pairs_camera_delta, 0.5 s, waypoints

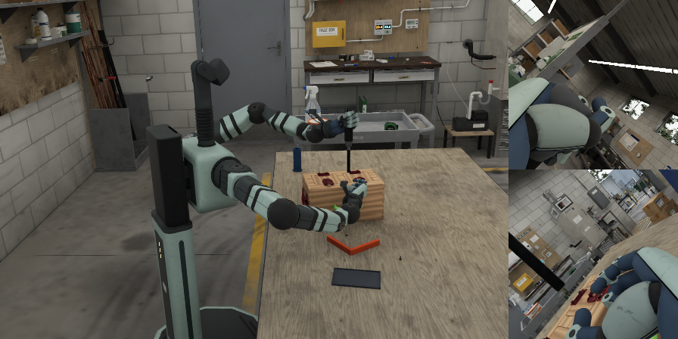R 341 41 1830, -34 -42 84, 94 -17 29, 11, tips 14 22 90, 14 56 91, 5 37 62, -8 34 55. L 339 -173 1731, 15 3 -99, -93 34 -13, 0, tips 33 -54 86, 16 -30 64, 4 -28 61, -8 -26 55. Base. Camera 892, -5 -94 -34

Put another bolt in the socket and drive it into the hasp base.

R: position x=-14 y=+45 z=-32 rotation rx=-25.1 ry=+11.6 rz=-2.5 grip=-7 thumb thumb_x=+0 thumb_y=+5 thumb_z=+0 index index_x=+0 index_y=-4 index_z=+0 middle middle_x=+0 middle_y=+0 middle_z=+0 ring ring_x=+0 ring_y=+0 ring_z=+0 | L: position x=+40 y=-2 z=+71 rotation rx=+0.3 ry=-5.4 rz=-1.7 thumb thumb_x=-4 thumb_y=-10 thumb_z=-6 index index_x=+0 index_y=-7 index_z=-22 middle middle_x=+1 middle_y=-10 middle_z=-16 ring ring_x=+1 ring_y=-11 ring_z=-14 | base forward=+0 left=+0 turn_left=+0.0
